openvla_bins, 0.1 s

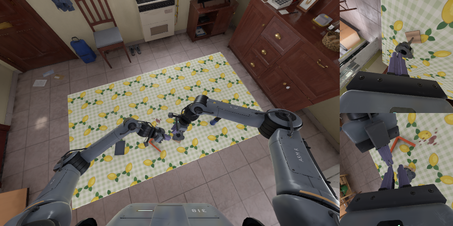R 26 115 745, -43 55 72, -5 -81 59, 16. L -10 172 776, 66 37 66, -36 -61 71, 2. Base. Head 0 69. Camera 984, 0 -36 -93

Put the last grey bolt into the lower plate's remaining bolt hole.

128 128 128 128 128 128 44 127 124 127 136 137 134 0 128 128 128 128 128
